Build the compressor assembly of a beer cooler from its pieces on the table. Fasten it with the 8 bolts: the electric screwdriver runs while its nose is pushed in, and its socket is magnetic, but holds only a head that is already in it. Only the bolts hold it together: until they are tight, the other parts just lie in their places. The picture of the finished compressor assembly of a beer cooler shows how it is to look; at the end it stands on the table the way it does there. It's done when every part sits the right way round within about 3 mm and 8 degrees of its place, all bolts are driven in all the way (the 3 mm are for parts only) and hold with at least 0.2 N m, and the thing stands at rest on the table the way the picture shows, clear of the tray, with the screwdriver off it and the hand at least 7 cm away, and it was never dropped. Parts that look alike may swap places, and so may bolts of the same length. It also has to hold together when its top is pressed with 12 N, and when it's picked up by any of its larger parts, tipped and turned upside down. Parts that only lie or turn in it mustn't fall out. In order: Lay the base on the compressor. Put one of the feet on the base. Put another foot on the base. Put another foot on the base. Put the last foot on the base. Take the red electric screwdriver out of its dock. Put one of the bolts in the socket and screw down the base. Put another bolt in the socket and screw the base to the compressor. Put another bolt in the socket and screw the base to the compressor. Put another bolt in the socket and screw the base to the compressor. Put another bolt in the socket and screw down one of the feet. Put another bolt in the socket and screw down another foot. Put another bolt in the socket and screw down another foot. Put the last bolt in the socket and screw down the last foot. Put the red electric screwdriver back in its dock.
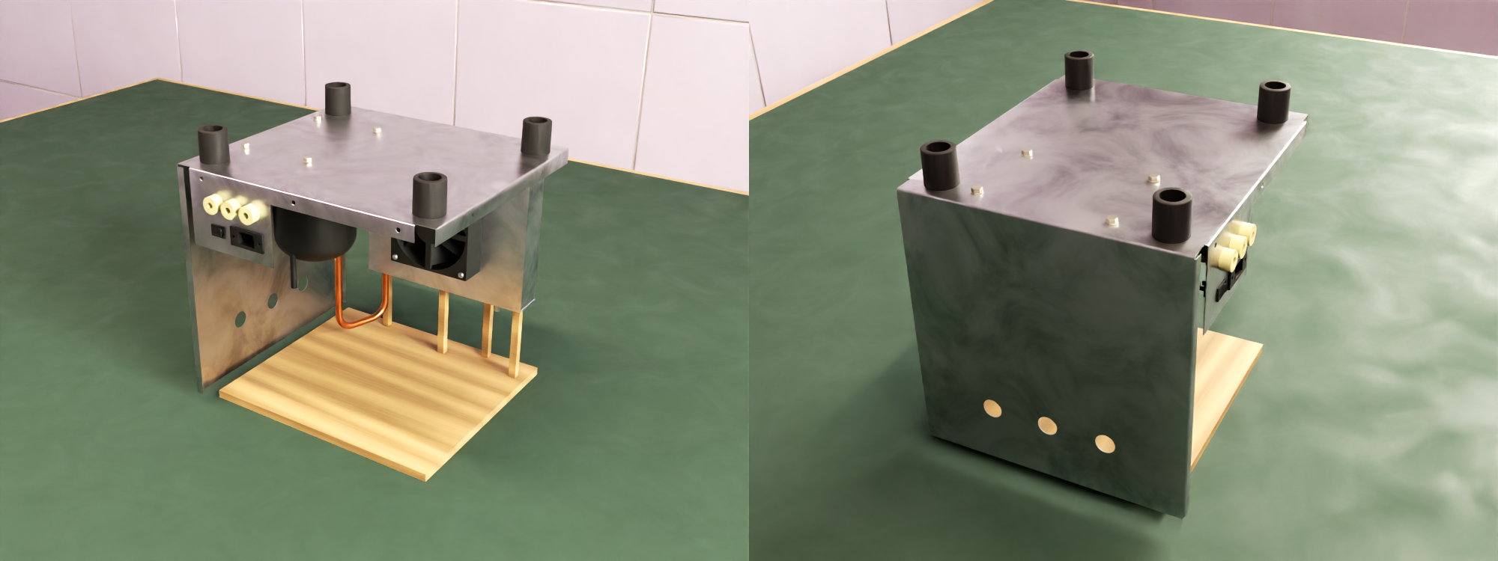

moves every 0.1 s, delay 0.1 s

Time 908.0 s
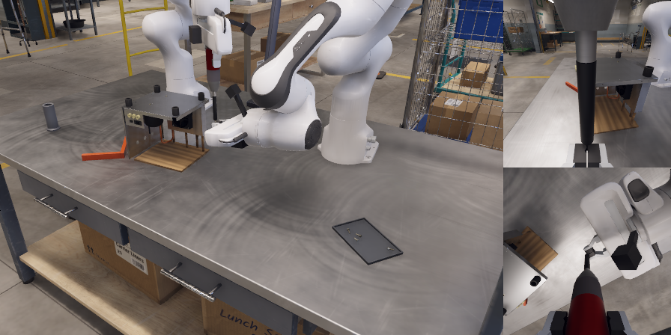C529 R477571521500600500536500407034e449508638 L476611521420516557558500581001e586512525

hold
hold
hold
hold
hold
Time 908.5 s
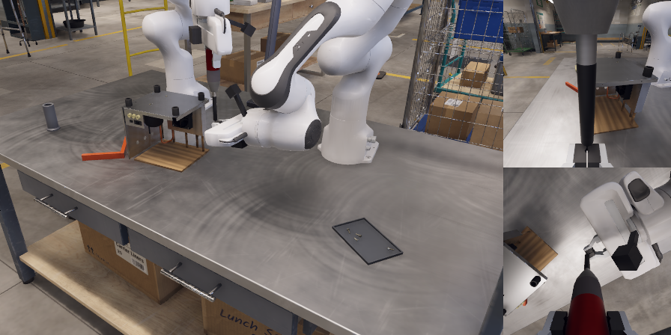C529 R477571522500600500536500407034e449508638 L476611522420516558558500581001e586512525

hold
hold
hold
hold
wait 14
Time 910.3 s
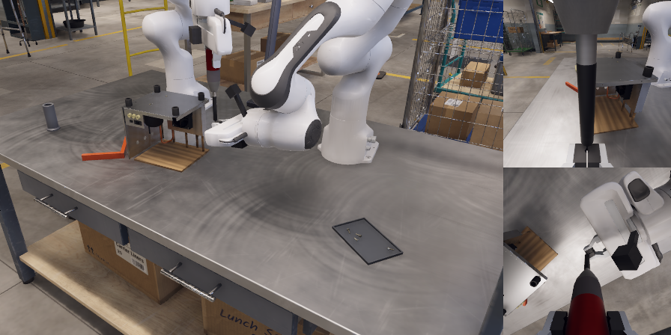C529 R477571522500600500536500407034e449508638 L476611522420516557558500581001e586511525

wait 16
L500500500500500500514
L500500500500500500511
hold
hold
hold
